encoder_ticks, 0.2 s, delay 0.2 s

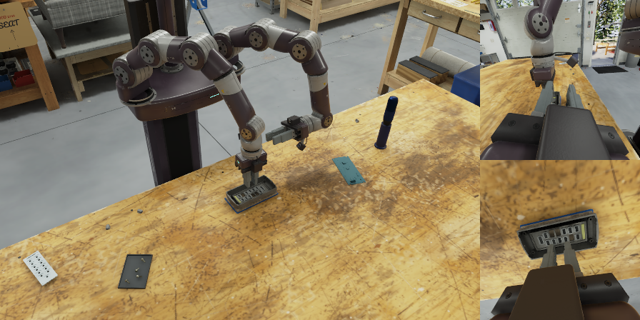R joints -27 51 16 79 0 34 29, 473 23 828, -1 0 -100, -3 -100 0, 19. L joints 26 66 13 87 -115 -96 -3, 426 143 931, 1 -100 0, -97 -1 -26, 30. Torso joints 707. Base. Camera 1296 -536 1767, -65 41 -65, 53 85 0
1739,2630,2231,2950,2047,2429,2376,19,2342,2802,2200,3040,741,961,2012,30,707,0,0,2048

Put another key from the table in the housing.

1770,2549,2261,3038,2048,2394,2528,28,2342,2802,2200,3040,741,961,2012,30,707,0,0,2048
